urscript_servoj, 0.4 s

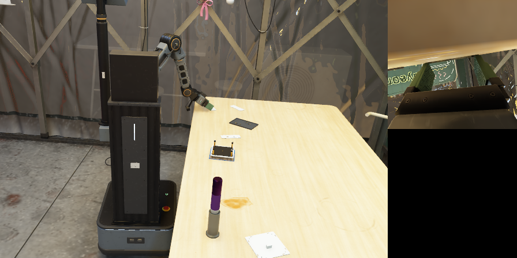R joints 49 36 125 -145 39 -13, 330 -419 783, 20 -79 -58, 97 25 0, 83. Torso joints 405. Base. Camera -1890 -189 1613, 91 -6 -41, -4 -100 5
servoj([0.8593, 0.6368, 2.1826, -2.5356, 0.6781, -0.2210])
rq_move(28)
set_torso([0.405])
set_base([0.000, 0.000, 0.0000])

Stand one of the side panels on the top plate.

servoj([0.8651, 0.6396, 2.1751, -2.5399, 0.6735, -0.2228])
rq_move(48)
set_base([0.000, 0.000, 0.0001])
